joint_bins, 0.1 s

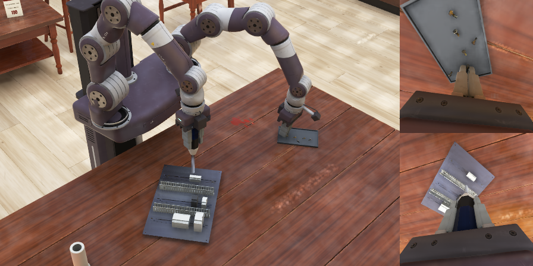R joints -12 -3 24 115 0 44 26, 350 -129 209, 1 0 -100, 26 97 0, 33. L joints 14 46 20 85 -4 39 167, 451 295 17, -15 0 -99, -3 -100 0, 5. Torso joints 646. Base. Camera 1071 -1063 1218, -46 62 -64, 80 60 1

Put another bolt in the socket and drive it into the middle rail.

128 128 128 128 128 128 128 1 128 128 128 128 128 128 128 20 128 128 128 128
